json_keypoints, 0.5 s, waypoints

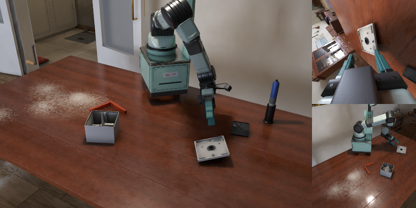R -80 477 113, 20 82 -54, -37 -45 -81, 62. Camera 419 1519 820, -21 -85 -49, -97 24 1
{"arm": {"points": [-103.6, 379.0, 178.4, -64.9, 495.6, 146.8, -95.1, 458.4, 79.9]}}

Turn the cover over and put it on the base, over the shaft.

{"arm": {"points": [-97.0, 388.5, 90.7, -57.6, 509.1, 97.5, -82.8, 493.0, 19.8]}}
